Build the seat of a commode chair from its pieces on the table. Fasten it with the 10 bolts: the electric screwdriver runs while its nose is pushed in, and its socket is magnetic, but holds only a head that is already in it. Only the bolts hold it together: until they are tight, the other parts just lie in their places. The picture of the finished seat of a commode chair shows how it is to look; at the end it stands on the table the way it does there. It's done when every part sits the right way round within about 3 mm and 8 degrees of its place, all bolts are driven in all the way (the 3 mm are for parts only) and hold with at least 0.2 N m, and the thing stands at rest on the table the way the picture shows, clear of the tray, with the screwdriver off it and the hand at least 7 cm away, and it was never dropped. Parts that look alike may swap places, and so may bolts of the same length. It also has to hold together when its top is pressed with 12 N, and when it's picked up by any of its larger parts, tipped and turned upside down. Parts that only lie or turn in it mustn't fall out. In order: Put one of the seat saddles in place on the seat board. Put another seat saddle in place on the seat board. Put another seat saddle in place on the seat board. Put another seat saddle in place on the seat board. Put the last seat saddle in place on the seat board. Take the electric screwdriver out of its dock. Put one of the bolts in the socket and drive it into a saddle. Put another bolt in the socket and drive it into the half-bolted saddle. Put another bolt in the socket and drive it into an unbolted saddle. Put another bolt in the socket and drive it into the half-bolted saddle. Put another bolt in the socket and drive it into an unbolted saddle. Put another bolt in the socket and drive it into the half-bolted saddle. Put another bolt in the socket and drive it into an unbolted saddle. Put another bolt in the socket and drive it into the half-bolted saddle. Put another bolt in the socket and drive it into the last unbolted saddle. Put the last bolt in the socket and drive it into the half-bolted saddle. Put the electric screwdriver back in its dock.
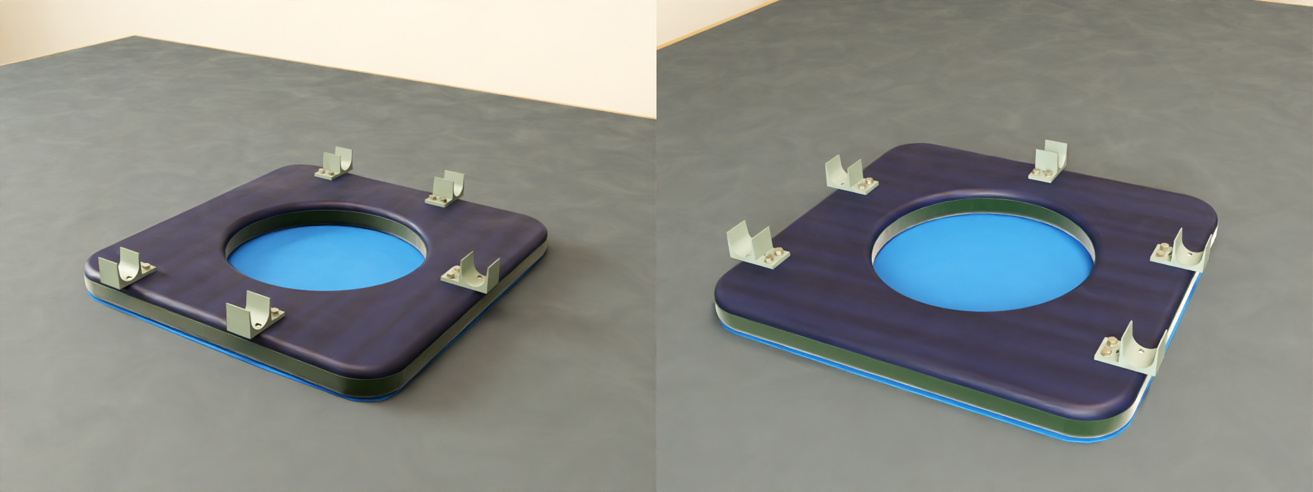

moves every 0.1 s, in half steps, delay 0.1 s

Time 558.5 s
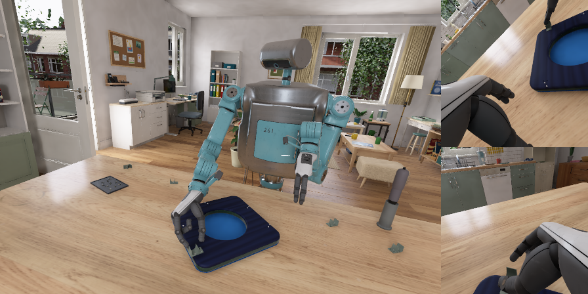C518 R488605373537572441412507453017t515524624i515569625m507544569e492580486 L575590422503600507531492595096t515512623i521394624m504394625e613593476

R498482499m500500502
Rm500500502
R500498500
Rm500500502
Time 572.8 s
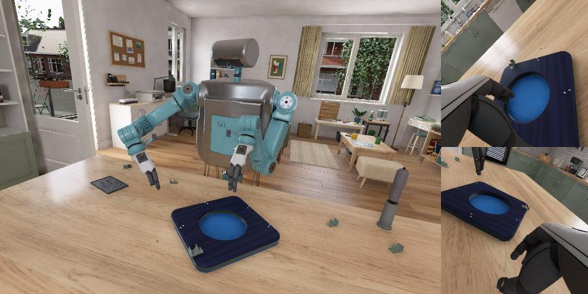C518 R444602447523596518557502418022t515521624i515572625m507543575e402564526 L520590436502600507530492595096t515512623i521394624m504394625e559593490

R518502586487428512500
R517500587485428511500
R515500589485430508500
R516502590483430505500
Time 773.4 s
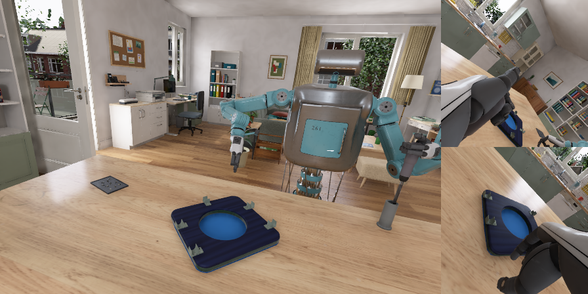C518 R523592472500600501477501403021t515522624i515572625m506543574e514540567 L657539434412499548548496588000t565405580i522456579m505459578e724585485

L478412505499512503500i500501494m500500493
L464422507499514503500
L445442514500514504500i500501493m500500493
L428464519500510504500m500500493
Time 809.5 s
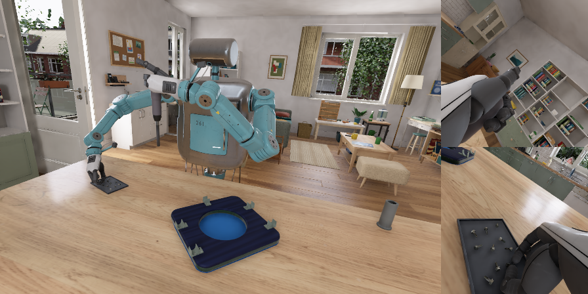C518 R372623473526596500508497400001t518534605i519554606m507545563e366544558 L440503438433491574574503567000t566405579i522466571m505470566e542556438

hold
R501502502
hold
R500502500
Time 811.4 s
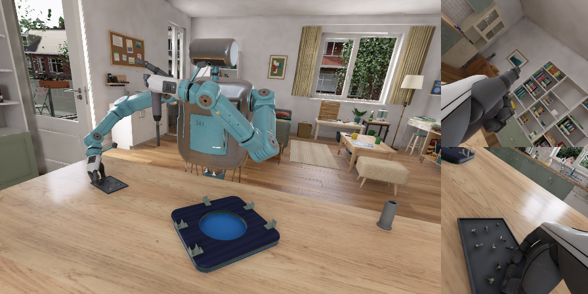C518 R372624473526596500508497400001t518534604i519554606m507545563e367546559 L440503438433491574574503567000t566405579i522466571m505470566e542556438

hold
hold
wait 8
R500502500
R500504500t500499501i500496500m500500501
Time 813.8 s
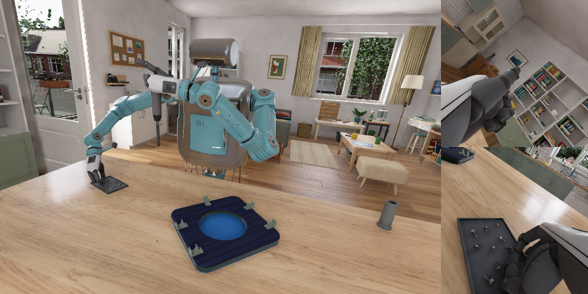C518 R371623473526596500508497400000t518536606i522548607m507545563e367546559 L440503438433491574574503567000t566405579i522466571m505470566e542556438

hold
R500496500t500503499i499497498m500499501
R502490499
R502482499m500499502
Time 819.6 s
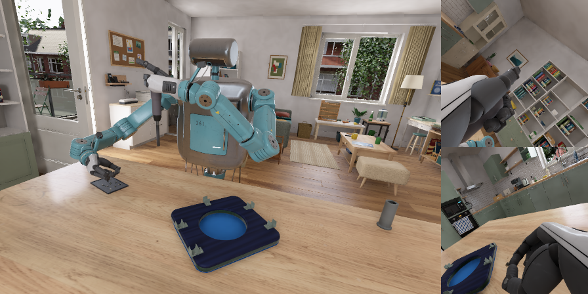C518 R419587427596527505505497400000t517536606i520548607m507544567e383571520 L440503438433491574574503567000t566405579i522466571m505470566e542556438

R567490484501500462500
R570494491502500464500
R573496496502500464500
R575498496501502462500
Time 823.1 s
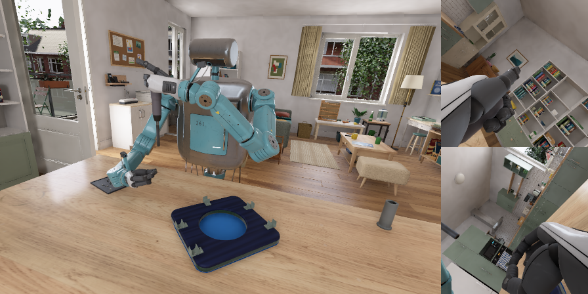C518 R450583425596473504504498400000t517536606i520548607m507544567e407587518 L440503438433491574574503567000t566405579i522466571m505470566e542556438

hold
hold
hold
hold
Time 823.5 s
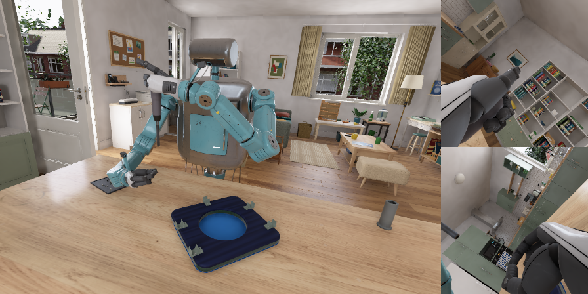C518 R450583425596473504504498400000t518536606i520548607m507544567e407587518 L440503438433491574574503567000t566405579i522466571m505470566e542556438

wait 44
L500500500
L501506502499504498500
L501512502499510498500
L501522502499520498500
L501532502499528498500
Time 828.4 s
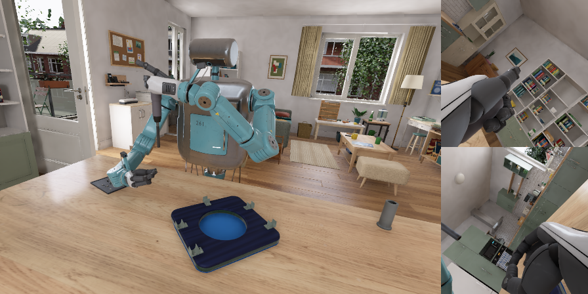C518 R450583425596473504504498400000t518536606i520548607m507544567e407587518 L440506438439492579579502562000t566405579i522466571m505470565e541557439

L502538504498532501500
L501542506498532501500i500498492m501496492
L501542508497532499500
L501540508499532498500
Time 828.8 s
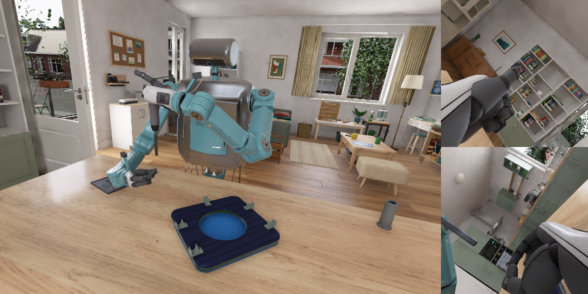C518 R450583425596473504504498400000t518536606i520548607m507544567e407587518 L441513439456491589590503544000t566405579i522466570m505470565e534559441

L502536505499526498500m500496492
L503532503497518499500
L503522501
L501514502
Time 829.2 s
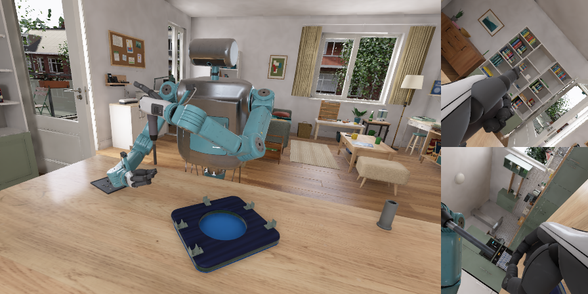C518 R450583425596473504504498400000t518536606i520548607m507544567e407587518 L443521440471492595596503529000t566405579i521466570m505470565e531559442

hold
L500502500
hold
hold
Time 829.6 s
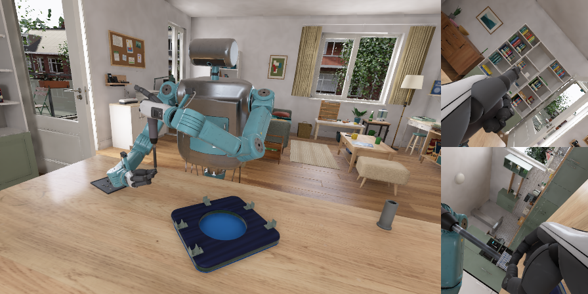C518 R450583425596473504504498400000t518536606i520548607m507544567e407587518 L443522441471492595596502529000t566405579i521466570m505470565e531559442

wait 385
L500498500500502500500
L503498501500506500500
L504498500498512501500
L505498502497520499500
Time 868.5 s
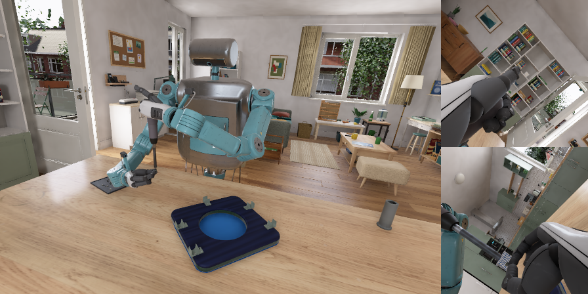C518 R450583425596473504504498400000t518536606i520548607m507544567e407587518 L443522441474491596596502526000t566405579i521466570m505470565e529558442

L506498504499528498500
L509498505499532498500e468452488
L510498507499534498500e470444487
L509498505499532498500
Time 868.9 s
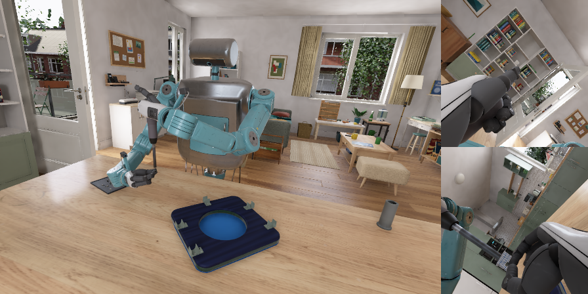C518 R450583425596473504504498400000t518536606i520548607m507544567e407587518 L445522441494491599600502506000t566405579i521466570m505470564e523549440

L509498505499530498500e462440497
L506498504498522501500
L507496501498514501500
hold
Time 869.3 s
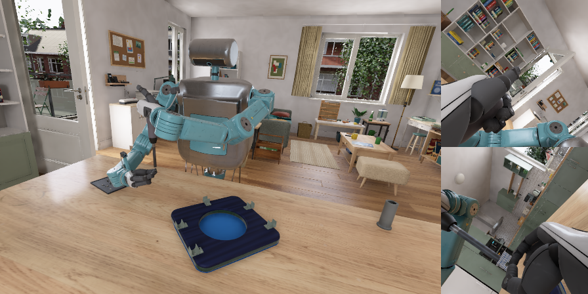C518 R450583425596473504504498400000t518536606i520548607m507544567e407587518 L448522442513491599599501487000t566405579i521466569m505470564e516540440

hold
hold
hold
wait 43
L500504500e503492497
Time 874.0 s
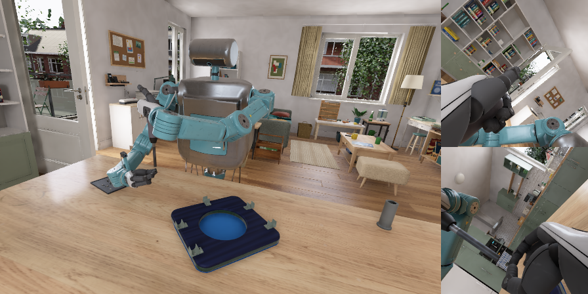C518 R450583425596473504504498400000t518536606i520548607m507544567e407587518 L448522442514491599599501486000t566405579i522466569m505470564e516539440

L500510500
L502512499
L502510499e505500496
L502506499i500498492
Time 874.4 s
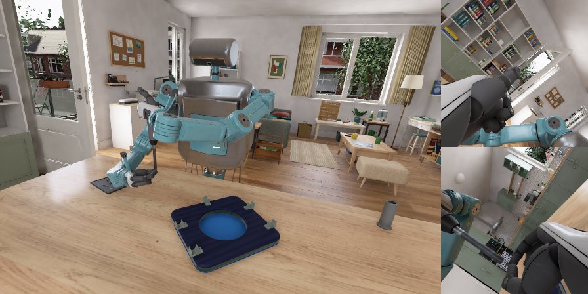C518 R450583425596473504504498400000t518536606i520548607m507544567e407587518 L448524442514491599599501486000t566405579i521466569m505470564e517539440

L502504499
Le503494497
hold
L500500500
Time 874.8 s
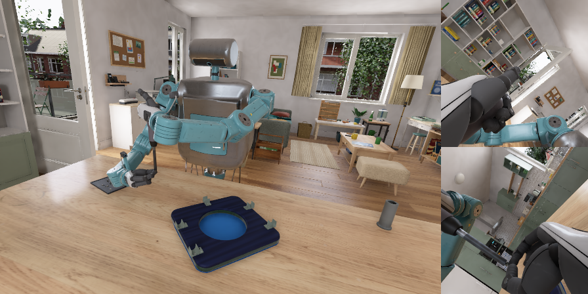C518 R450583425596473504504498400000t518536606i520548607m507544567e407587518 L448525442514491599599501486000t566405579i521467569m505471564e517538439

L500502500e503494497
L498502501498496501500
L497500499498492501500
L498500501498490501500
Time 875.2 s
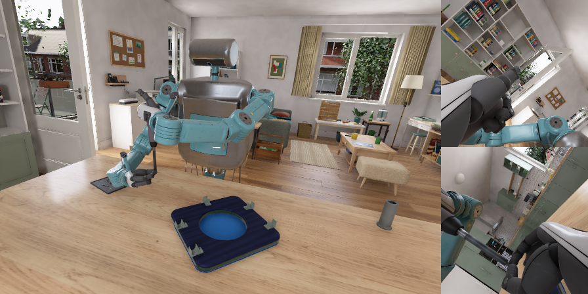C518 R450583425596473504504498400000t518536606i520548607m507544567e407587518 L448526442512491599599501489000t566405579i521467569m505471564e519539438

L498500501498492501500e523508492
L498502501500500500500
L500500500500508500500
L502500499497512499500e470470507
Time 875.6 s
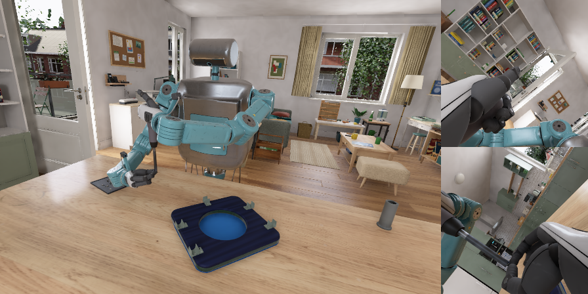C518 R449583425596473504504498400000t518536606i520549607m507544567e407587518 L448526442512490599599501488000t566405579i522467569m505471564e520539438

L504500500497512499500
L506500499498512501500
L506500499498512501500
R500498500 L503500501498504501500
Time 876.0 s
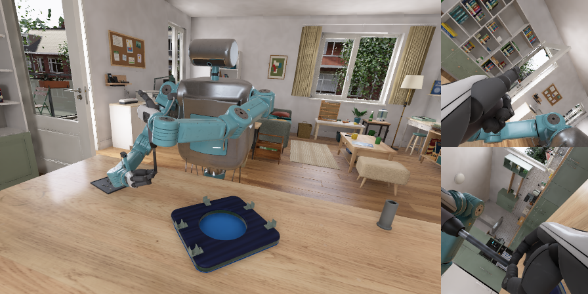C518 R450583425596473504504498400000t518536606i520549607m507544567e407587518 L449526441519491598598501481000t566405579i522467569m505471564e513534440

L499498503498496501500e522506490
L498496501498490501500
L496492500498490501500
L496490502
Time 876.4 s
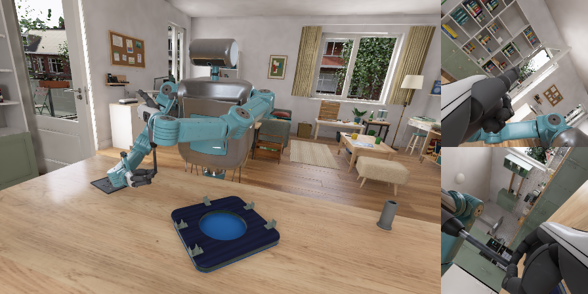C518 R450583425596473504504498400000t518536606i520549607m507544567e407587518 L448525442514491599599501486000t566405579i522467569m505471564e518536438

L498490501
hold
hold
L501498502
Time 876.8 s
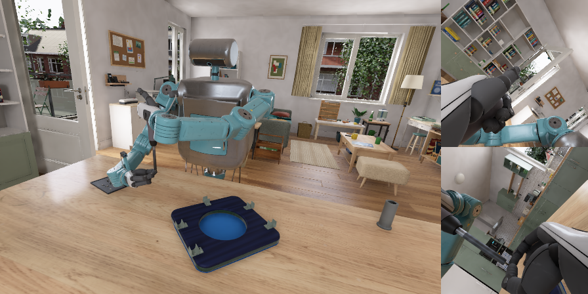C518 R450583425596473504504498400000t518536606i520549607m507544567e407587518 L448524442514491599599501486000t566405579i522467569m505471564e519536438

hold
hold
hold
hold
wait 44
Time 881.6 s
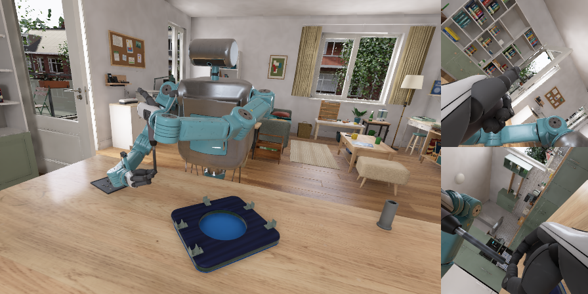C518 R450583425596473504504498400000t518536606i520548607m507544567e407587518 L448524442514491599599501486000t566405579i522467569m505471564e519536438

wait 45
Rt500502499i500498499
Rt500501500i500499500
Rt500499500i500501500
hold
Rt500498500i500502501
Rt500497500i500503501
Rt500495500i500504501
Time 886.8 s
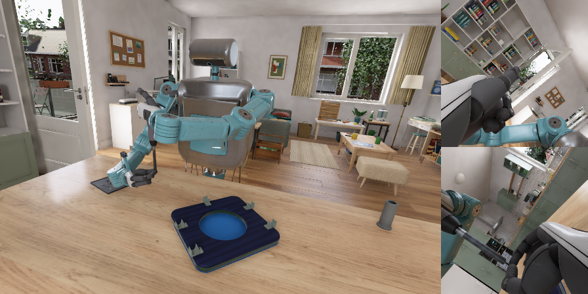C518 R450583425596473504504498400000t518534606i520550608m507544567e407587518 L448524442514491599599501486000t566405579i522467569m505471564e519536438

Rt500497500i499509500m500500503
Rt500500501m500500505
Rt500502501i499505500m500500505
Rt500503500m500500504
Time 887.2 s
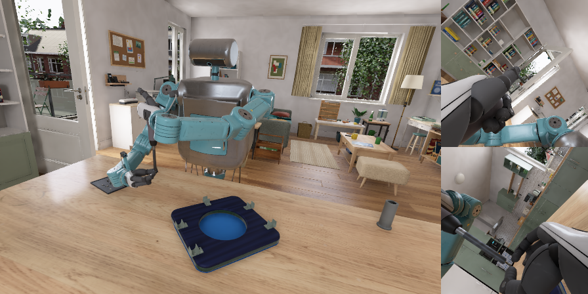C518 R450583425596473504504498400004t518533607i519559608m507544572e407587518 L448524442514491599599501486000t566405579i522467569m505471564e519536438

R500502500i499500500 L500498500
R498504501 L500496500
R492506501 L500492500
R481508502501500502500i500499500 L501488502
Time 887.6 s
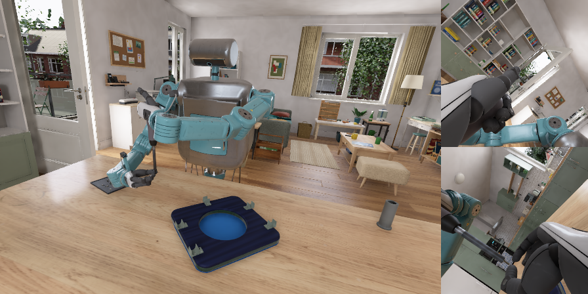C518 R449584425596473504504498400002t518534606i518559608m507544574e407587518 L448524442514491599599501486000t566405579i522467569m505471564e519535438

R464514507500498509500i501498499 L501488502500498500500
R447520514498498521500t500502499i501497499m500500498 L502490499500494500500
R432524525497496534500i500498499m500500497 L505502496498482501500
R423526538498496545500t499501500i499501500m499500500 L507516495498468501500e578560488
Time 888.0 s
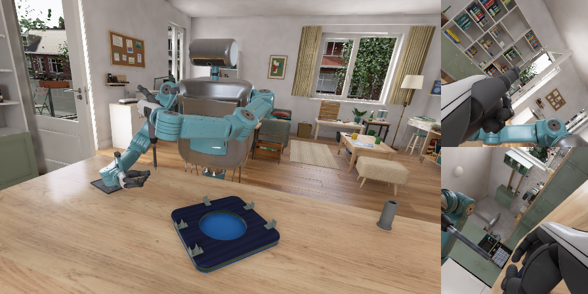C518 R439588428599487506506497400000t518536605i519557607m507544572e400584519 L448522442508491599600501492000t566405579i521467568m505471564e524538436

R418526547497494552500m499500502 L513530490501456502500
R416528552496494556500t500500501m500500502 L519534483501446502500e608584507
R418526551494494557500m500500501 L525530467499444503500
R419526549494494557500 L533522451498448501500
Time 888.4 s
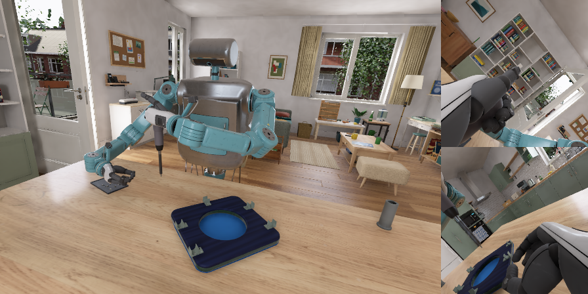C518 R421596439596527509510498401000t518536606i518558607m506544574e386575528 L450529438473490596596503527000t566405579i522467568m505471563e545554437

R418526547492494556500 L538514433498452501500
R416528548492494556500e449450544 L542506416498456501500
R418528551492494556500 L544502411498458501500
R419526553492494556500 L545502413498458501500
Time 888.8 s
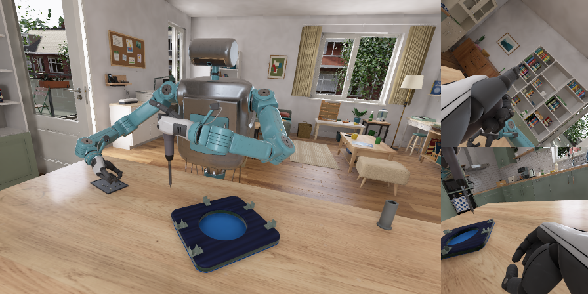C518 R403603449576564510515497401000t518536606i518558607m506544574e375565537 L458531420443491582582503557000t566405579i522467568m505471563e559557438

R422526552490494557500 L539514430499456503500
R424524551490494557500 L532528449499452503500
R432528549490496552500 L521544469500448500500
R441532544490496548500 L513556485500446500500
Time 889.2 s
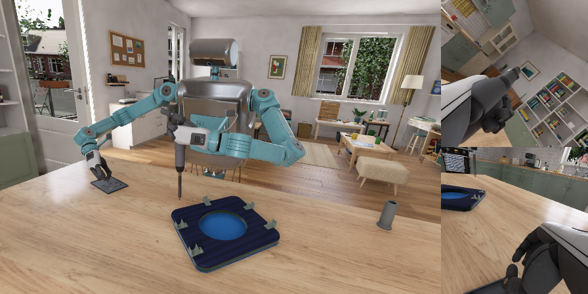C518 R384611461541591506520497402000t518536606i518558607m506544574e369555549 L464538407416490553553504585000t566405579i522467568m505471563e571561443

R457536532494496536500 L507560497498452501500
R474538520495498524500 L504558500498462501500
R490532511497498512500 L502552499498476501500
R500522504 L500544500500490500500
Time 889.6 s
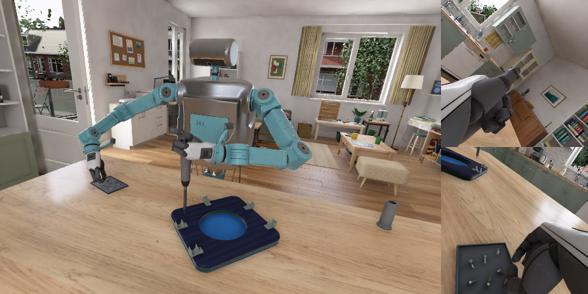C518 R378618464526596503522497403000t518536606i518558607m506544574e369553554 L464550406406489532532506595000t566405579i522467568m505471563e578567450

R503512501 L499532498
L499522498
L500510500499500498500
R500500500
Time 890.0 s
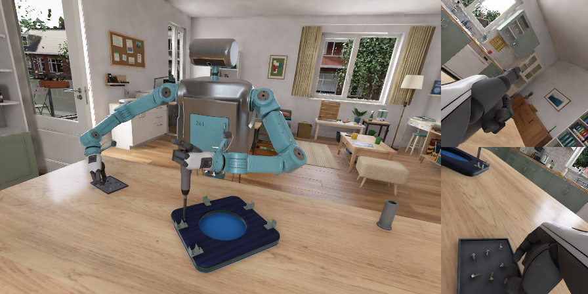C518 R379619465526596503523497403000t518536606i518558607m506544574e369553554 L464554406406489532531505595000t566405579i522467568m505471563e576572454

hold
L500500500
hold
L500500500501500497500
hold
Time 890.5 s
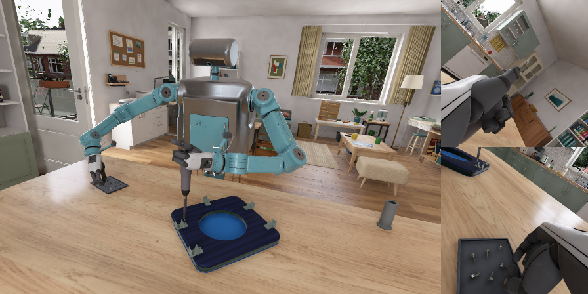C518 R379619464526596504523497403000t518536606i518558607m506544574e369554554 L464554406406490532531505595000t566405579i522467568m505471563e576571453

hold
hold
hold
hold
hold
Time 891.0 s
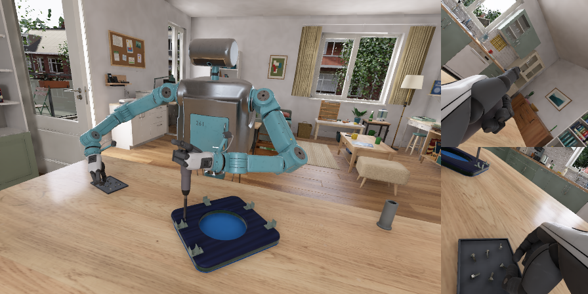C518 R379619464526596504522497403000t518536606i518558607m506544574e369554554 L464554406406490532531505595000t566405579i522467568m505471563e576571453

hold
hold
hold
hold
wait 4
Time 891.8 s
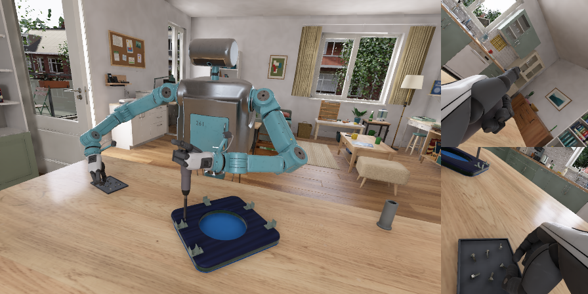C518 R379619464526596504522497403000t518536606i518558607m506544574e369554554 L464554406406490532531505595000t566405579i522467568m505471563e576571453

hold
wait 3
L499500503
L499502507
L499504512
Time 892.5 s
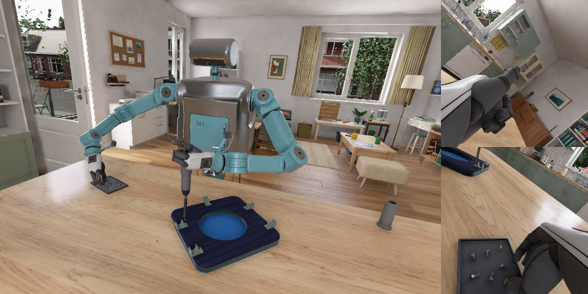C518 R379619464526596504522497403000t518536606i518558607m506544574e369554554 L464554407406490532531505595000t566405579i522467568m505471563e576571453

L499506512
L499506507
L499504503
L500504500
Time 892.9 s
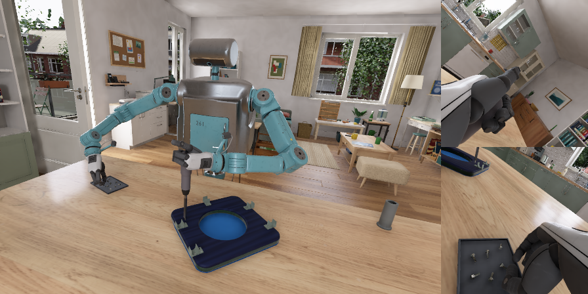C518 R379619464526596504522497403000t518536606i518558607m506544574e369554554 L464555408406490532531505595000t566405579i522467568m505471563e577572454

L502506499
L500506500
L500506500
L500506500
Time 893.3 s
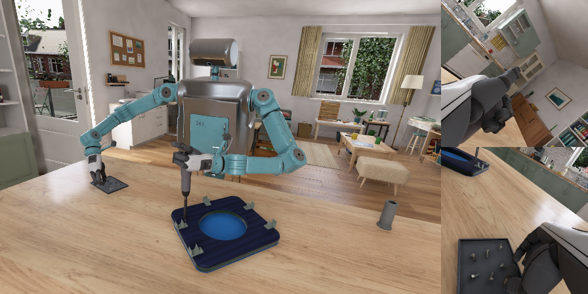C518 R379619464526596504522497403000t518536606i518558607m506544574e369554554 L464557408406490532531505595000t566405579i522467568m505471563e576573455

L501506497
L500506496
L500506496
L498504496
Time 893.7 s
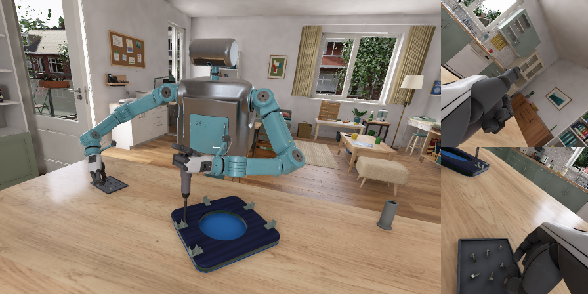C518 R379619464526596504522497403000t518536606i518558607m506544574e369554554 L464558408406490532531505595000t566405579i522467568m505471563e575575456

L500498500
hold
hold
hold
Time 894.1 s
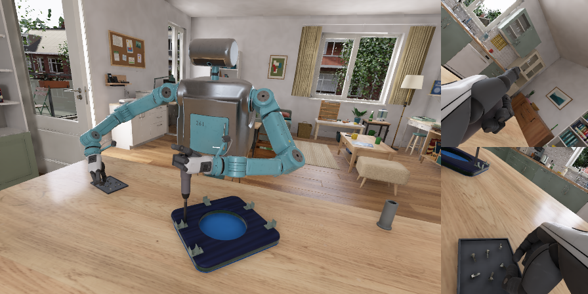C518 R379619464526596504522497403000t518536606i518558607m506544574e369554554 L464558407406490532531504595000t566405579i522467568m505471563e575574456

hold
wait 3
L500500500
hold
hold
